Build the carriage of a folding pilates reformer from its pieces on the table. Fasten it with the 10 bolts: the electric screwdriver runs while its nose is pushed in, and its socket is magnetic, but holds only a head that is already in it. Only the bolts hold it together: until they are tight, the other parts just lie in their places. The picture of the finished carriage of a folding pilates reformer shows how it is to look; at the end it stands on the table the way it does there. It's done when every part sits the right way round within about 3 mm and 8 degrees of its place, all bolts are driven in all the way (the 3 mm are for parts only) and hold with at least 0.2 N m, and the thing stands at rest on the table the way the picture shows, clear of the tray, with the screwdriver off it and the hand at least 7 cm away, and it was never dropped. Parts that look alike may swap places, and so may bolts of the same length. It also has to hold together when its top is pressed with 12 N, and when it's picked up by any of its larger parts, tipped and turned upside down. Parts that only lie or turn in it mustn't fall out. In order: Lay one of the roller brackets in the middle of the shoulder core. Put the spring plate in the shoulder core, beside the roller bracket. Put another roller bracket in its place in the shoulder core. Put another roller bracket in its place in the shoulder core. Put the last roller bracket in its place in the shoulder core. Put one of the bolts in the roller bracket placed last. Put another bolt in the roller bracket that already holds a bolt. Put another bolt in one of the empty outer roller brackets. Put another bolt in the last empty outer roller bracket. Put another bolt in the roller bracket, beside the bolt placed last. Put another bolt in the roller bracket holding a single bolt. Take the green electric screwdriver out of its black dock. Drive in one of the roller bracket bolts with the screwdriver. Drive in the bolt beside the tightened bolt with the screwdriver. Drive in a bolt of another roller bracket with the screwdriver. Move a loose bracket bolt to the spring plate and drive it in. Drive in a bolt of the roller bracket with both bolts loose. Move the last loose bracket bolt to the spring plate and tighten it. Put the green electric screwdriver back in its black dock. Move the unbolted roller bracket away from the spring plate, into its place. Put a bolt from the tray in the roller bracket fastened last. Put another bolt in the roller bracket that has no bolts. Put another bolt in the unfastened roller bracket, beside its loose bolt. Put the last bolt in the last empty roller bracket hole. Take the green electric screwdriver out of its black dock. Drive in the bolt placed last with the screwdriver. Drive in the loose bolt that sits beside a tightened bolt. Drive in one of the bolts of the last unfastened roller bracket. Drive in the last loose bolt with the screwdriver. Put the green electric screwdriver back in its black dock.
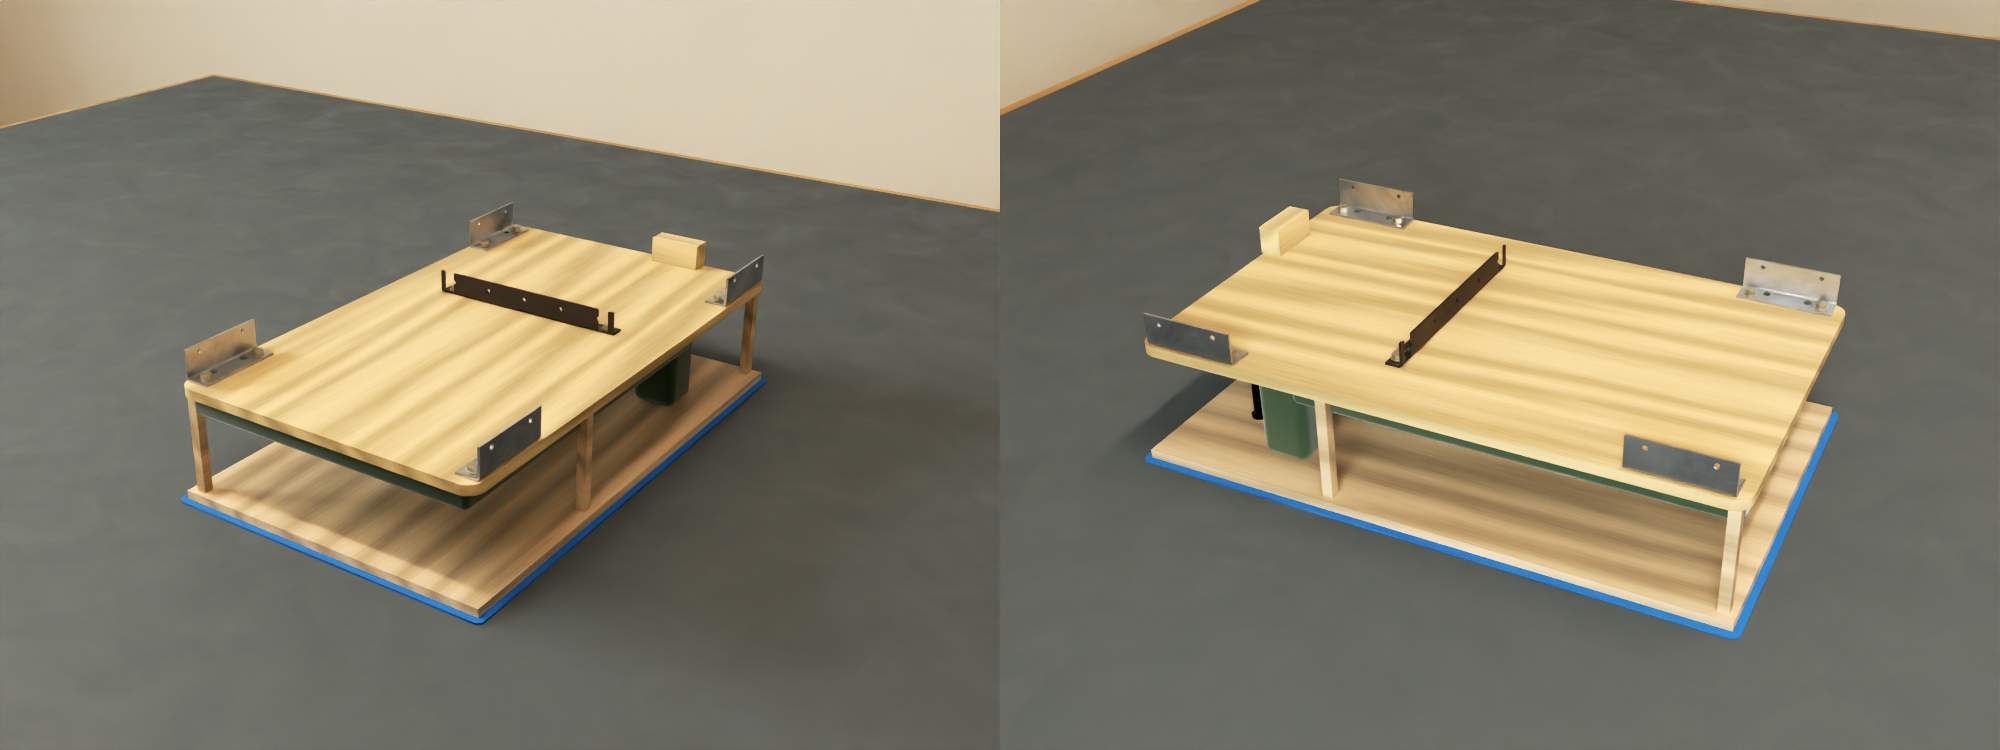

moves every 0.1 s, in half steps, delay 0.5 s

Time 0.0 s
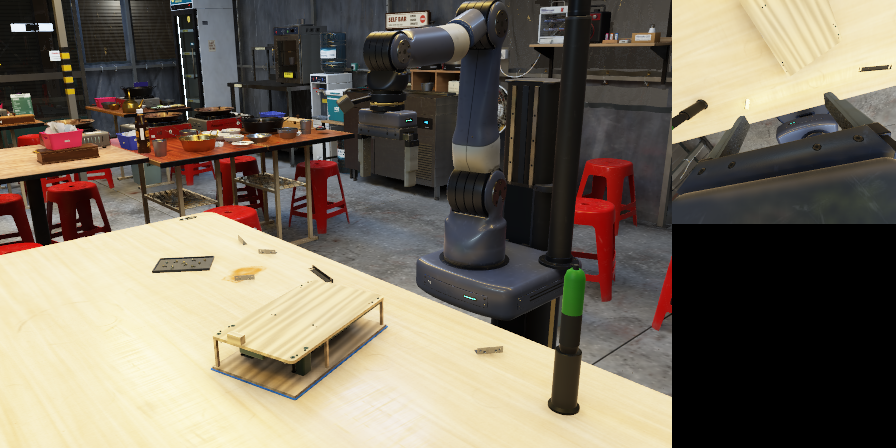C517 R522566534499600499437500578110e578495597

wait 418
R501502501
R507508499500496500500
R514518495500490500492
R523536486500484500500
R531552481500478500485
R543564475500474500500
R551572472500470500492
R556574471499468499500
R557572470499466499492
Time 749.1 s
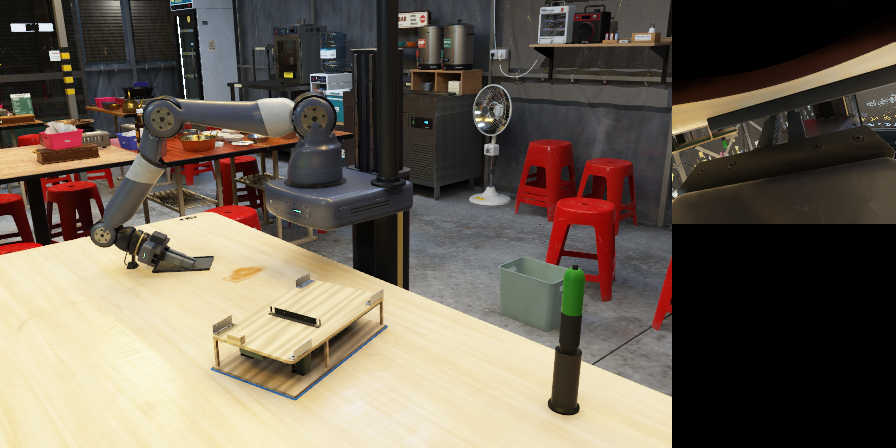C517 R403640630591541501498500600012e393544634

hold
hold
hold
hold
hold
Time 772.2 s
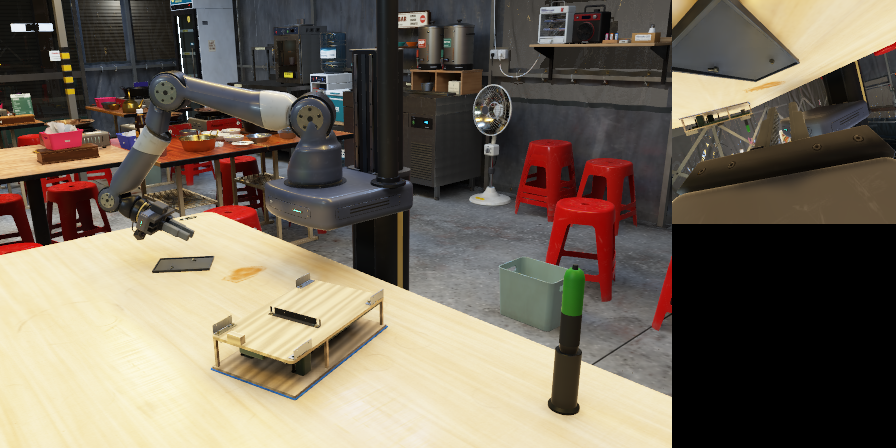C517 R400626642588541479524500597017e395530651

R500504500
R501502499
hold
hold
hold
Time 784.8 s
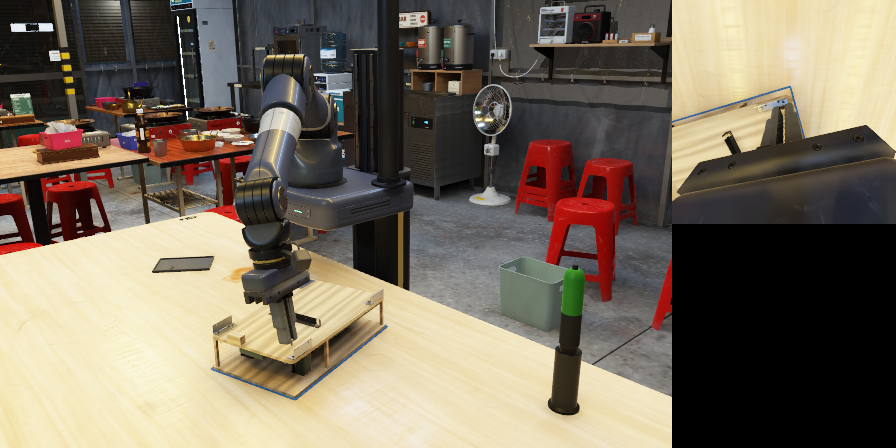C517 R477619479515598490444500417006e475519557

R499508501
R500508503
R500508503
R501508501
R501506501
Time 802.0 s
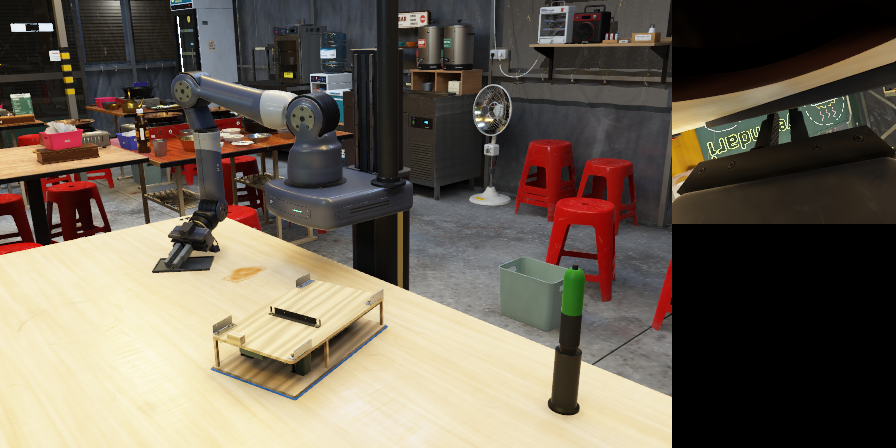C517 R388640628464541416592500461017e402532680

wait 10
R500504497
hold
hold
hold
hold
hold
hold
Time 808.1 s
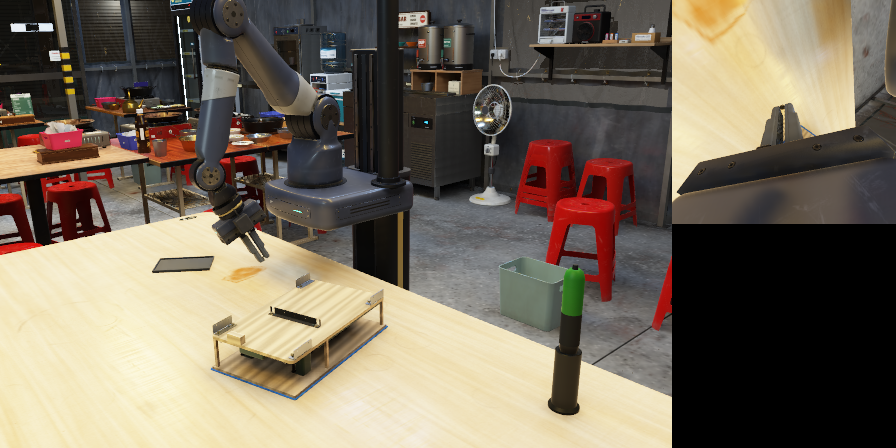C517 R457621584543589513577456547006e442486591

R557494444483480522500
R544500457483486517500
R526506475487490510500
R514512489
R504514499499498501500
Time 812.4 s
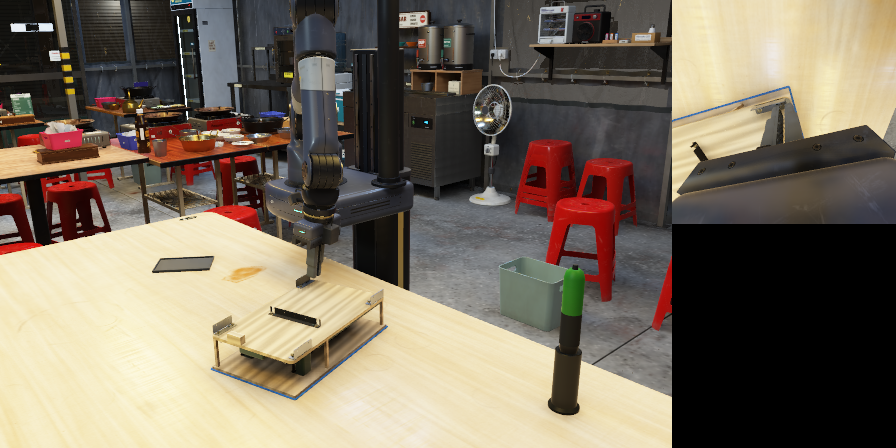C517 R484623559488599508555500583006e489484578

hold
hold
hold
hold
hold
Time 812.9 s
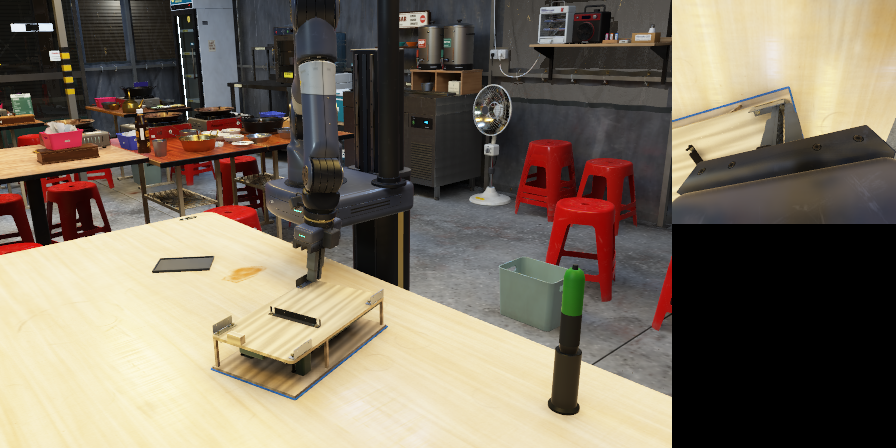C517 R485624559488599508555500583006e489485577

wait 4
R500500500
hold
R499502501
R497504503
R497504503
R499504501
R500504500
R499498501
R500498503
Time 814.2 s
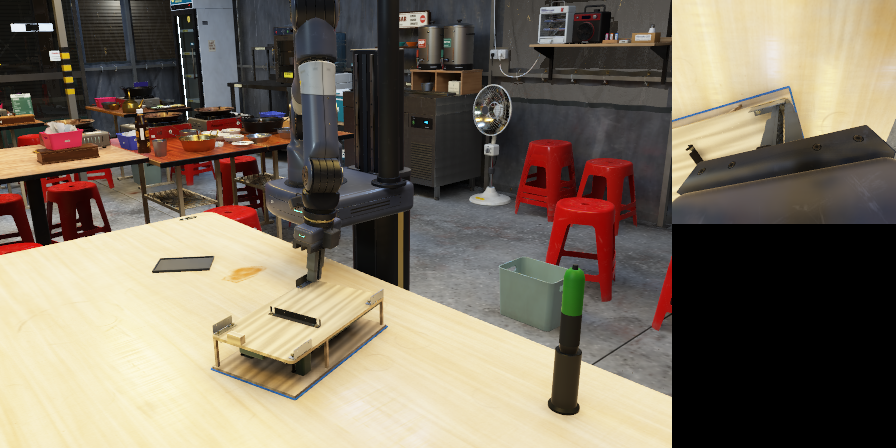C517 R485625559488599508555500583006e489485577

hold
hold
hold
hold
hold
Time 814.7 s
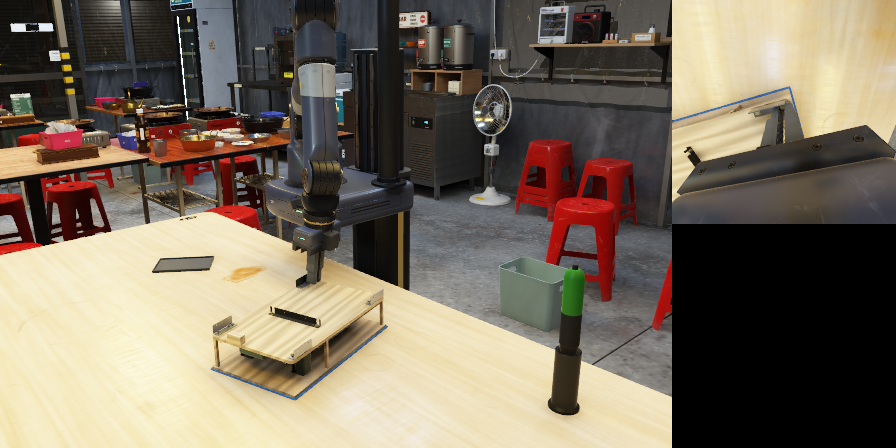C517 R484625559488599508555500583006e489486577

hold
hold
hold
R499500501
R499502499
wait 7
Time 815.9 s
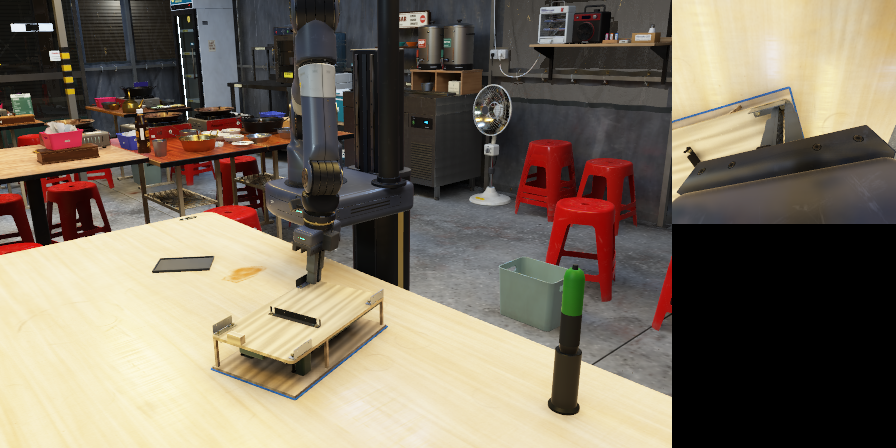C517 R484626559488599509555499583006e489486576

hold
hold
R499502501
R499502504
R498504507
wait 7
R499504504
R499504499
R497502497
hold
hold
hold
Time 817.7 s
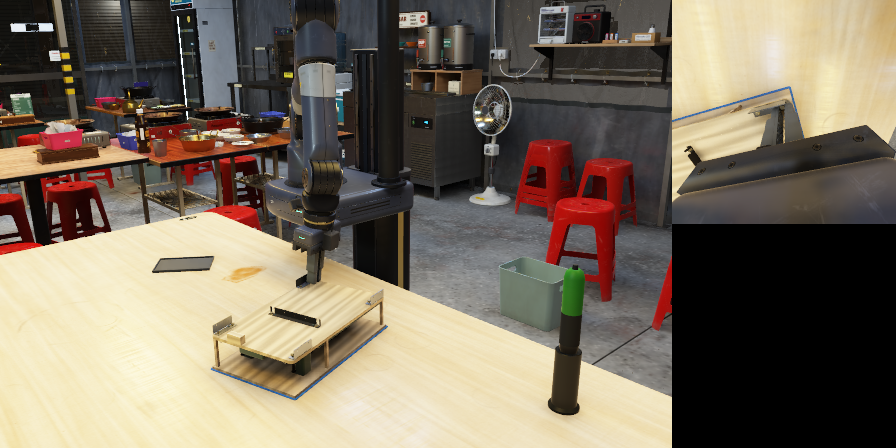C517 R484626559488599508555500583006e489486577

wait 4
R499502499
R500500500
R500500500497500500514
R500500500497500500505
hold
hold
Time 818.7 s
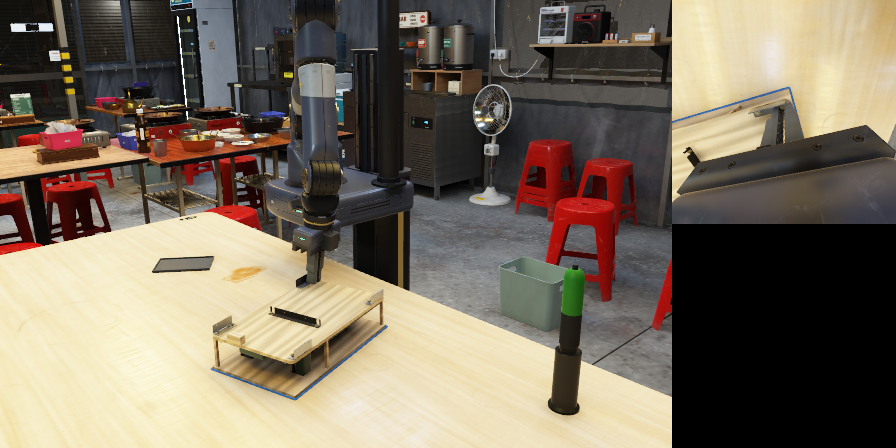C517 R484626559488599509555499583006e489486576

hold
hold
hold
hold
R500500503500500500504
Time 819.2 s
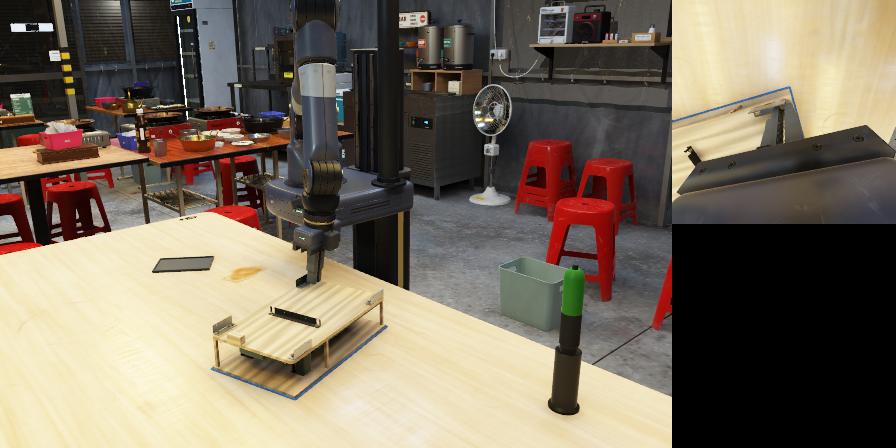C517 R484626559488599508555500583006e489486576

hold
hold
hold
R500498503
R501496501
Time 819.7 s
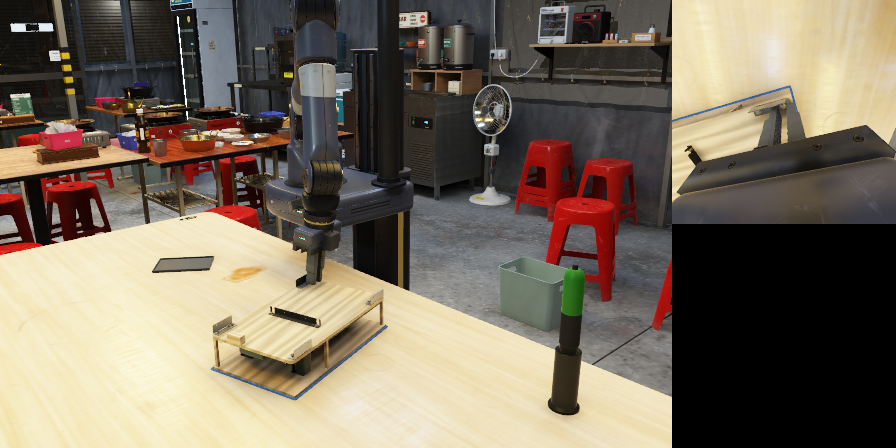C517 R485626558488599508555500583011e489486576

R503494500500500500505
R503492500
R503492500
R500496500500500500497
hold
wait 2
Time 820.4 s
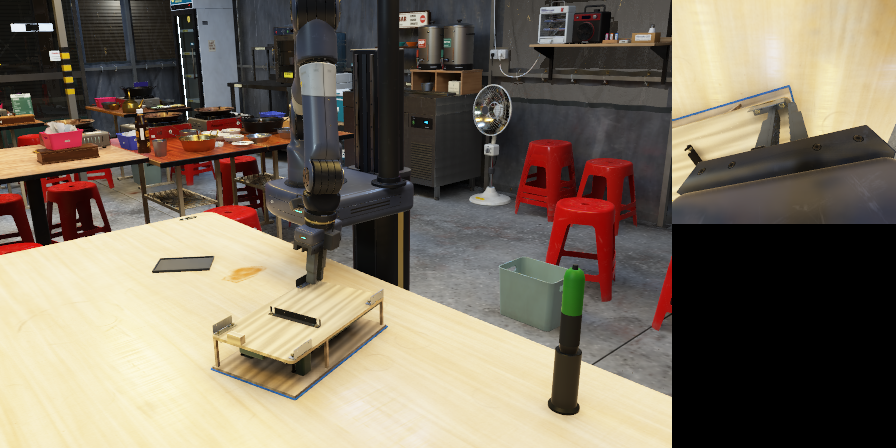C517 R485625558488599508555500583020e490485577

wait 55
R500498503
R501494501
R500490500
R499484501
R497476503
R500466500
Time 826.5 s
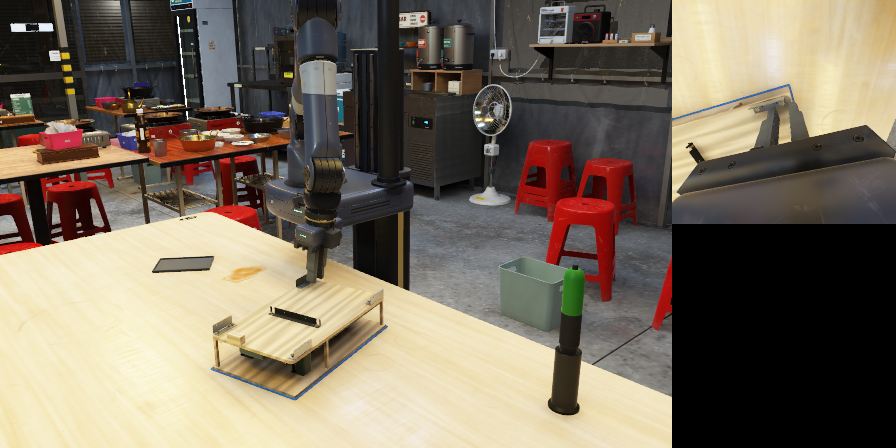C517 R485624558488599508555500583017e490485577

R501458499
R500456500
R499462501
R500470503
R500480503
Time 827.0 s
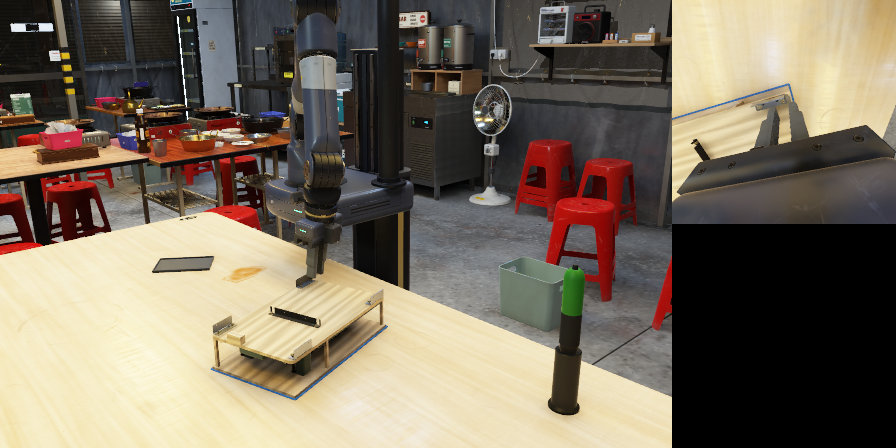C517 R485621558488599508555500583017e489482580

R500490503
hold
hold
hold
hold
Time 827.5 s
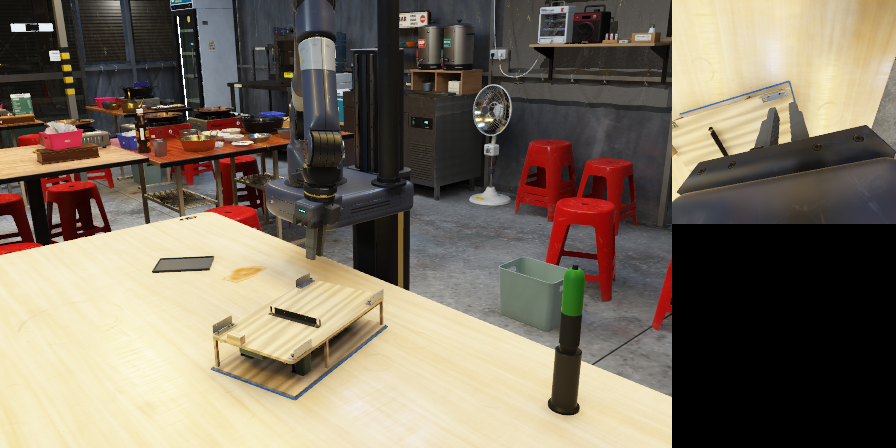C517 R485611558488599508555500583017e489475588

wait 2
B500503500
B500513500
B499527500
B499540500
B499549500
B499556500
B499557499
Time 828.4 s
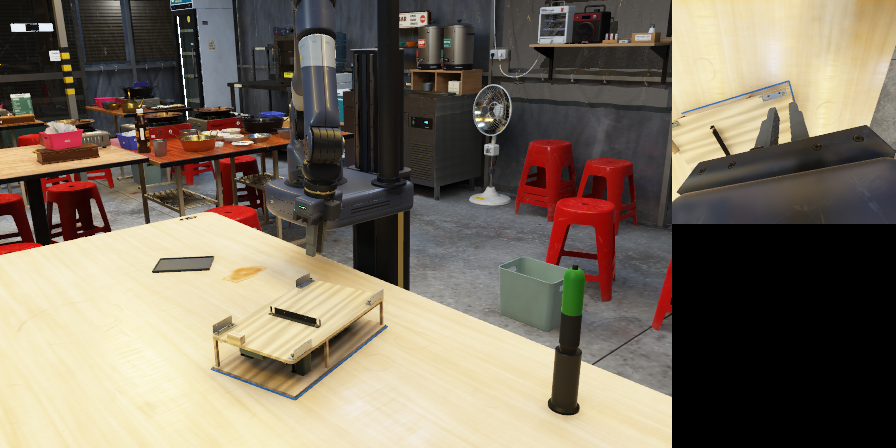C517 R486609558488599508555500583017e489475589

B499555499
B499548500
R497498503 B499538500
B499524500
B500511500
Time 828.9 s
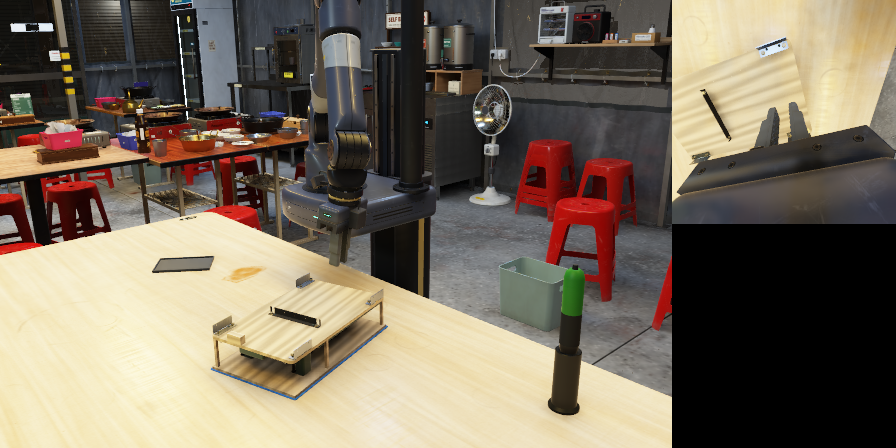C517 R500609540488599508555500583017e503475571

hold
hold
hold
hold
hold
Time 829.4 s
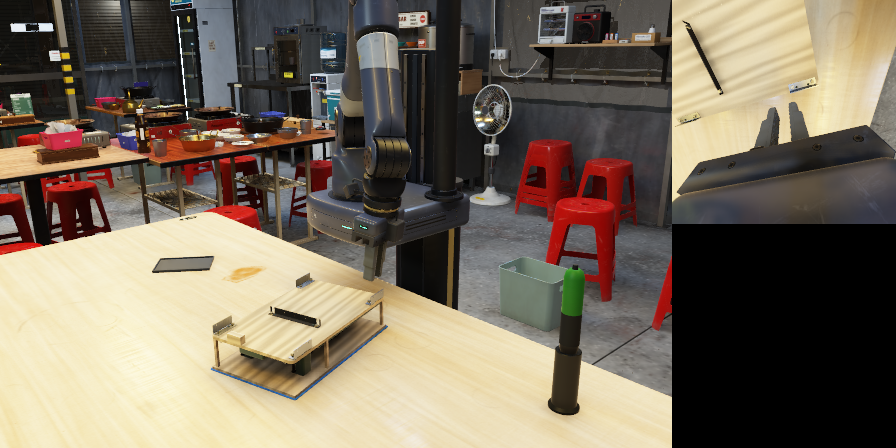C517 R515609522488599508556500583017e518474553

hold
hold
hold
hold
hold
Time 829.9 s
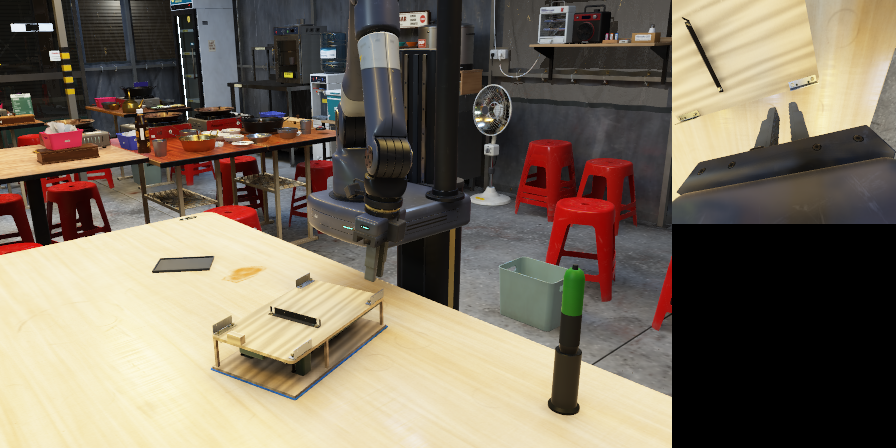C517 R515609521488599508556500583017e518475552

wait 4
R499496501
R500488503
R501474501
R501456501
R499442501
R497432503
R496426501
R500424500
R504428499500500500504
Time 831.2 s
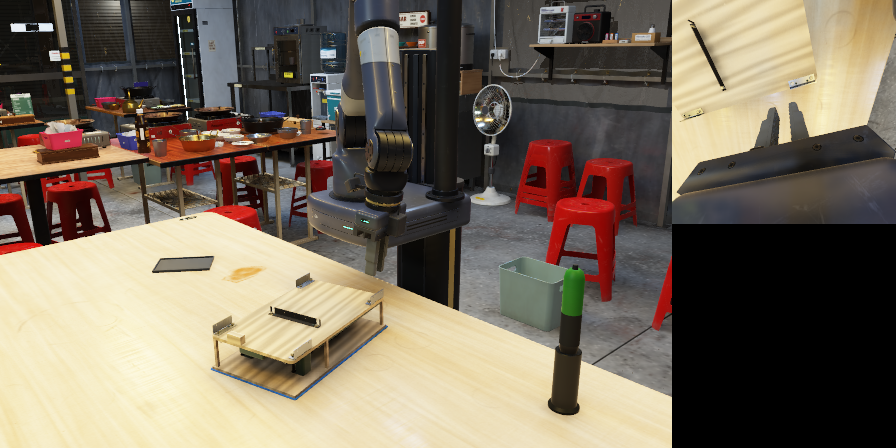C517 R515604521488599508556500583017e518471557

R509432497500496500500
R517442492501492499504
R530460474501486496500
R546476458501480496506
R563488447501474496500
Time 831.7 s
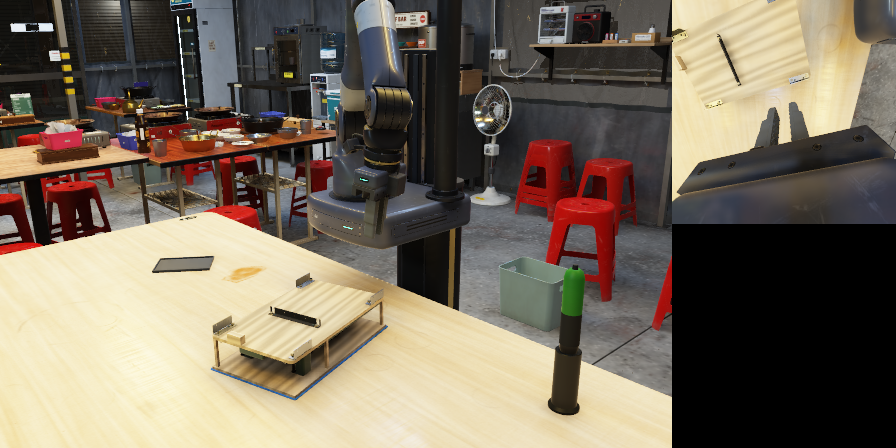C517 R515586521488599508556500583017e517464570

R573496443500470494505
R579498440499470493500
R580498439499470493506
R579498438499468493500
R576498437499468493505
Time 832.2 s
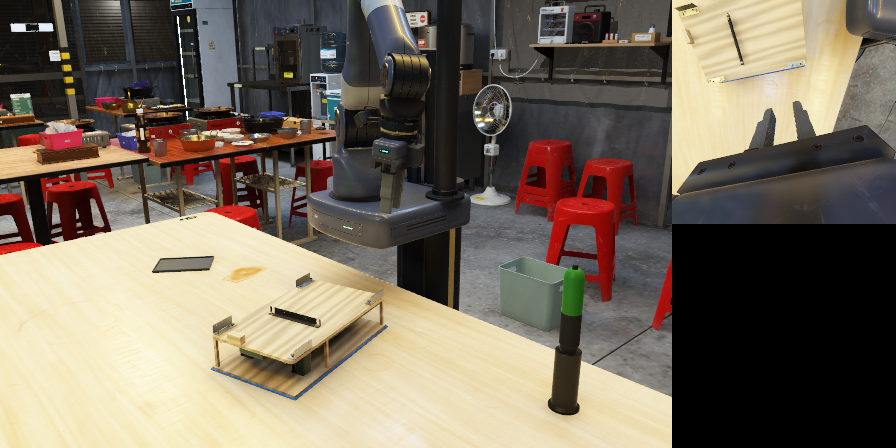C517 R526574512489599507542498591028e520463573

R576500437499468493500
R573500437499470496506
R570500437499470496500
R569498439497468494506
R573496437497468494500
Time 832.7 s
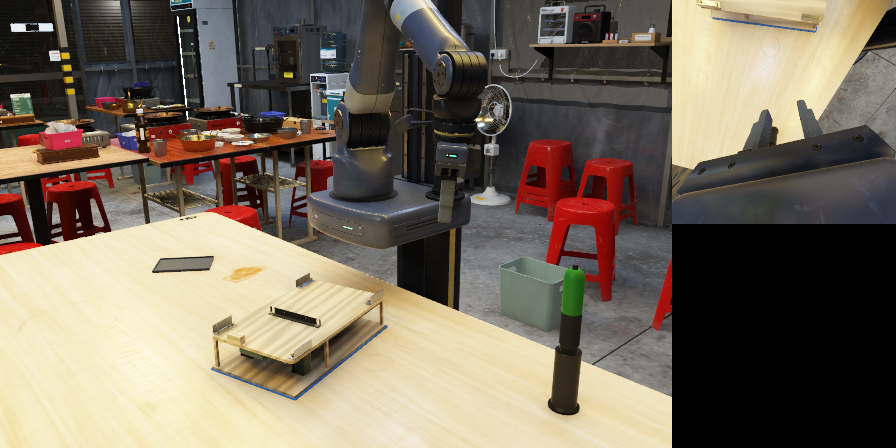C517 R546574496493600504516497599043e527468563

R576496437497470494505
R576500440497470494500
R566506447497472494503
R553512460497478497500
R539518474497484497500
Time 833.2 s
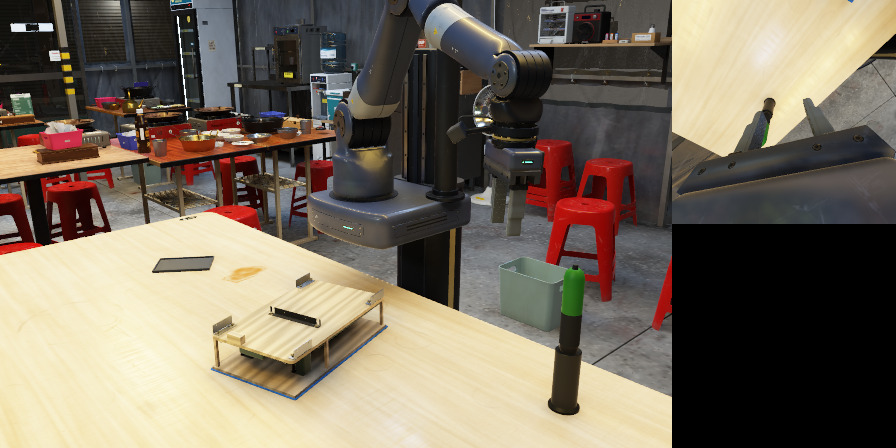C517 R566574479496600501485498599056e537480551

R521522488
R507520496499496499500
R500512500
R499508501
hold
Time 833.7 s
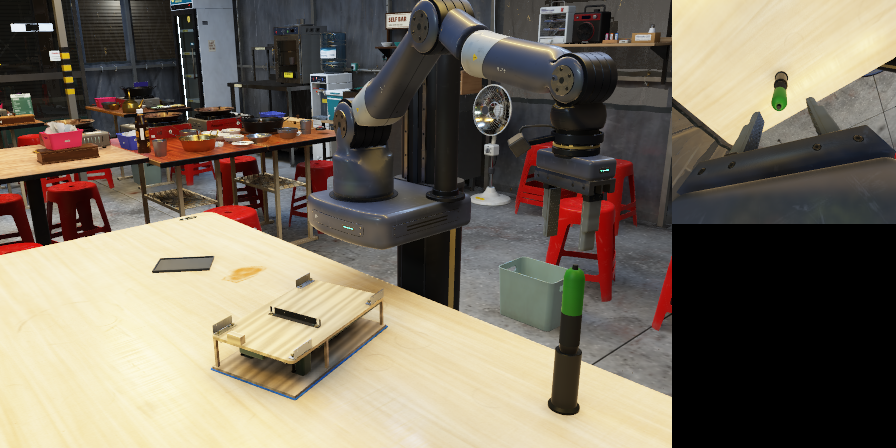C517 R584575464499600499461500592064e547496539

R499502501
hold
hold
hold
hold
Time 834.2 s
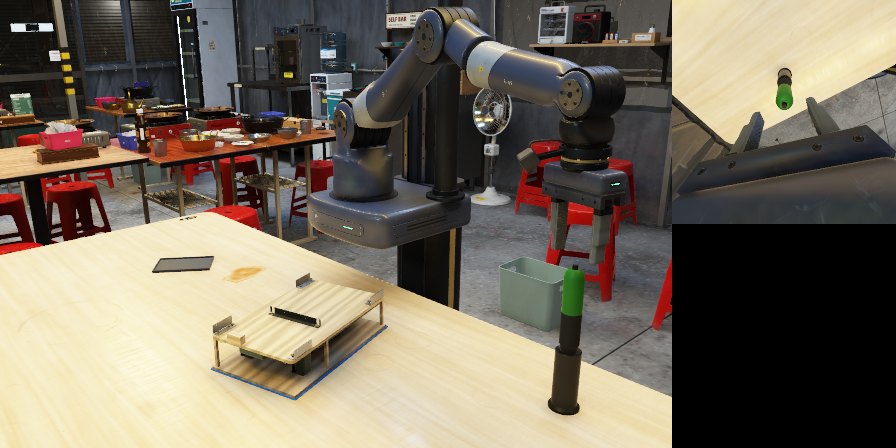C517 R586580463500600499458501591064e549501537

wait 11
R497502503
R497508503500500500497
R497516503500500500507
R500528503500500500490
R501540504500500500493
R501548504500500500491
R499552501
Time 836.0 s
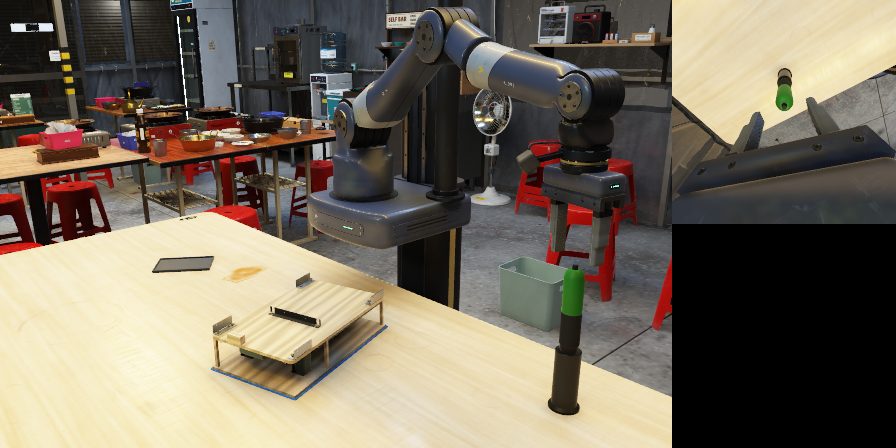C517 R586581463500600499458501591061e548501537

R499550499499500499492
R499542499
R499534501
R500524503
R499514504
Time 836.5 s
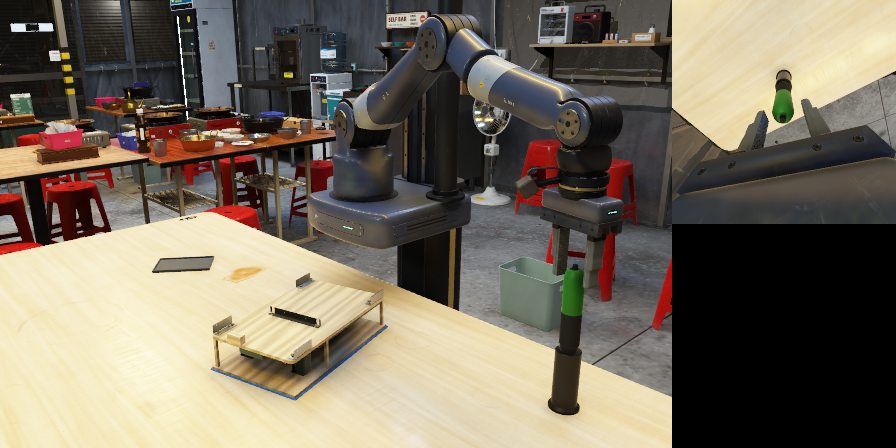C517 R586591463500600499458501591047e549504536

hold
R499500501
hold
hold
R499498501500500500460
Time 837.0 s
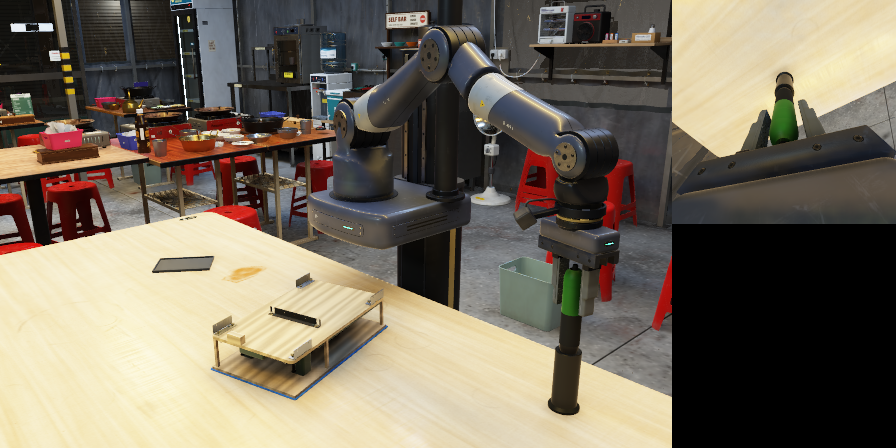C517 R586601463500600499458501591042e550509533

R499498501500500500460
R497498503500500500461
hold
hold
hold
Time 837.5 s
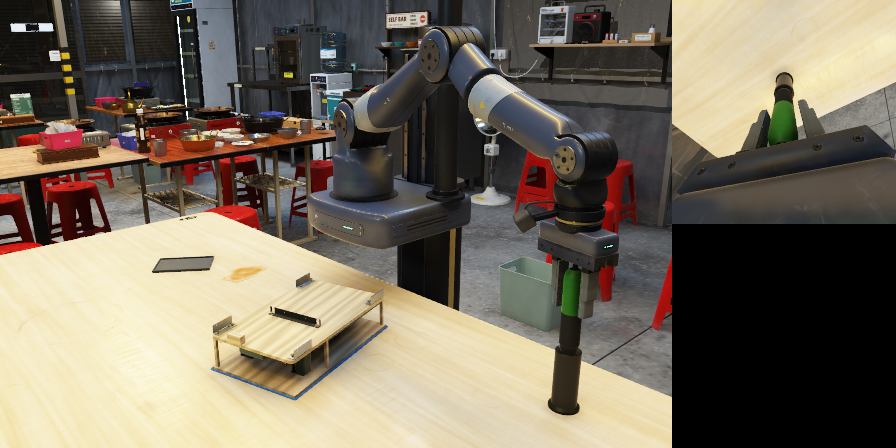C517 R586601463500600499458501591039e550509533

hold
hold
hold
hold
hold
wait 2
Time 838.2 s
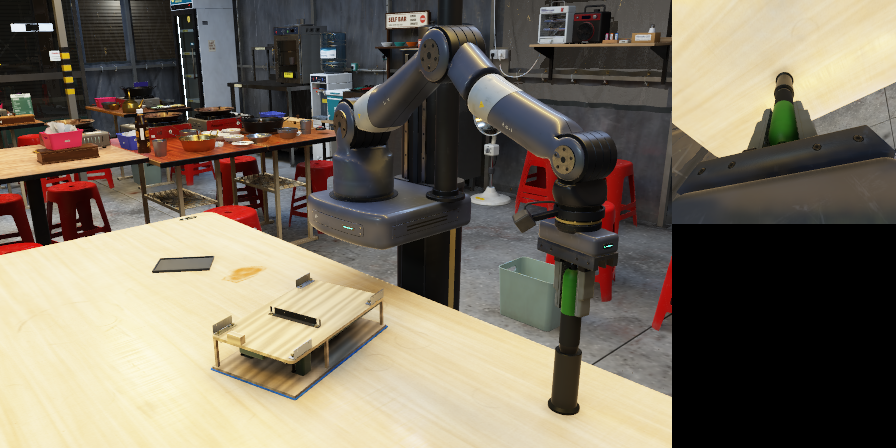C517 R586601463501600498458502591030e550509533

hold
R499496501
R499490501
R499480501
R499464501
R499450501
R497442500
R496436499
R497434500
R500434500
R501444501
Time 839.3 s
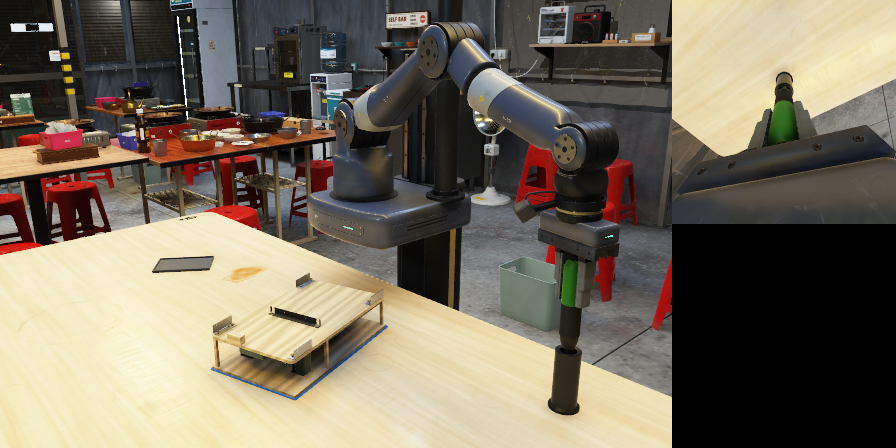C517 R586595463500600499458501591030e550506535

R501452501
R500466503
R499478501
R499488501
R497494503
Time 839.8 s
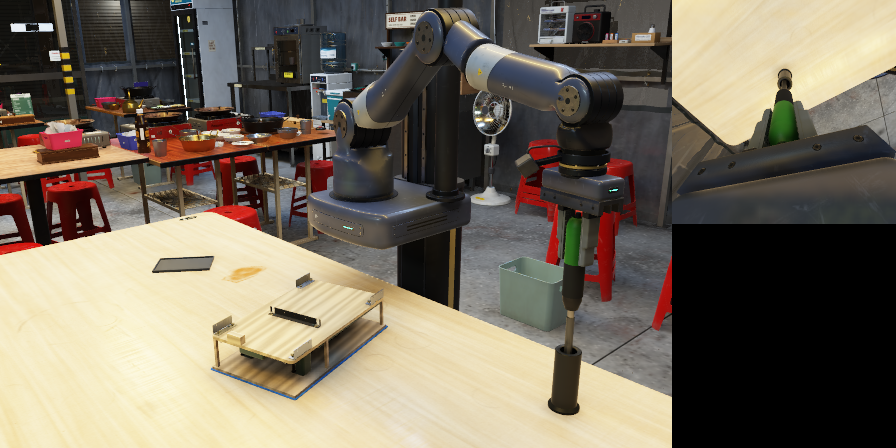C517 R586580463500600499458501591030e548501537

hold
hold
hold
hold
hold
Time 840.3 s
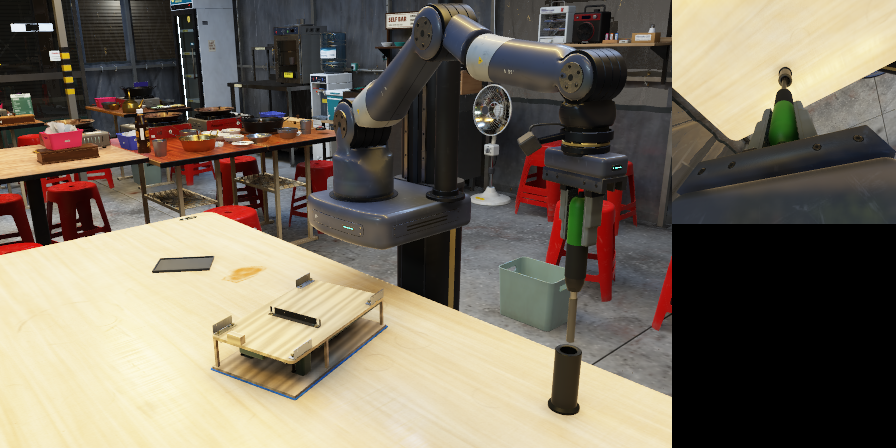C517 R586574463500600499458501591030e548499538

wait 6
R500496503
R500492503
R500486503
R499480504
R494476508500502500500
R484476518500504500500
R470480529500508500500
R453488543500514500500
R437496556500518500500
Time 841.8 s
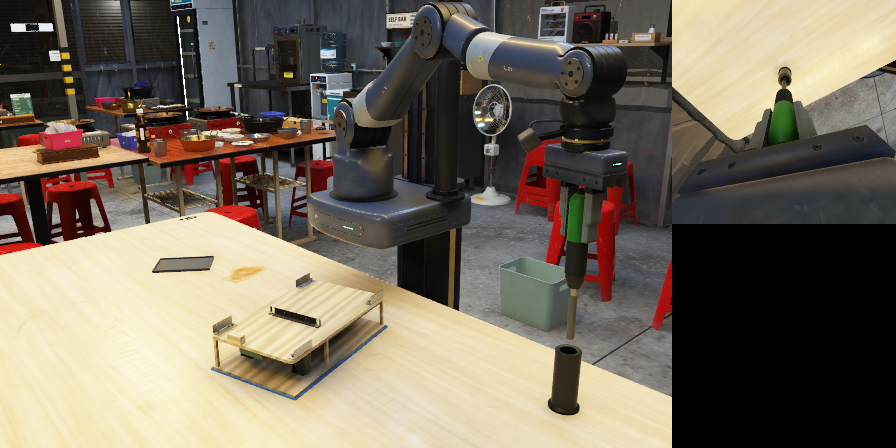C517 R586572463500600499459501591030e548499538

R428502561500520500500
R425506567501520501500
R423506570501520501500
R421504568500522500500
R420502567500522500500
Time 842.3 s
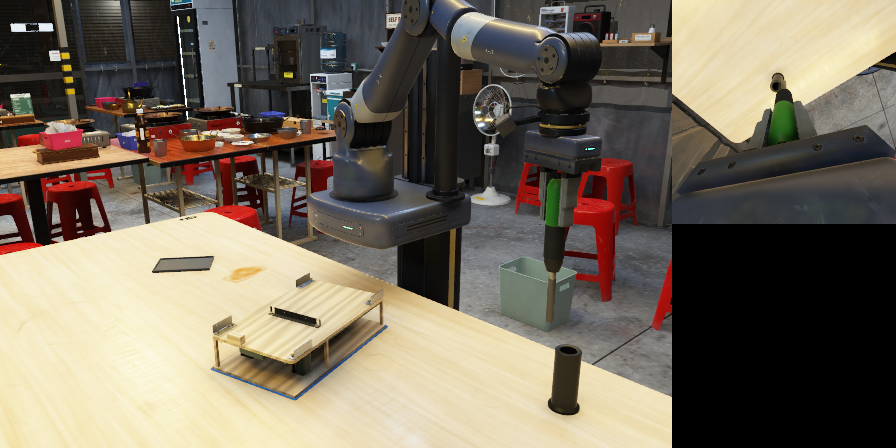C517 R578568470500600499466501594030e544489544

R421502565503520500500
R420504567503522500500
R421506568501522501500
R427506568500520503500
R427506568500520500500
